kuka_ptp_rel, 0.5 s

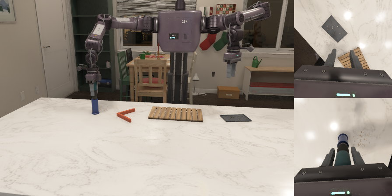R joints 101 64 -128 77 -63 11 14, 481 -481 891, 0 0 -100, -100 0 0, 46. L joints 117 57 -120 107 -79 11 12, 463 294 1021, 1 0 -100, 82 -57 0, 38. Torso joints 781. Base. Camera 1741 43 1273, -94 -15 -30, -16 99 0

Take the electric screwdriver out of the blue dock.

R: PTP_REL {A1 0.52, A2 0.15, A3 0.12, A4 0.33, A5 -0.67, A6 -0.27, A7 0.05}
R: GRIP(0.0)
L: PTP_REL {A1 0.02, A2 0.05, A3 0.00, A4 0.05, A5 0.00, A6 -0.02, A7 0.00}
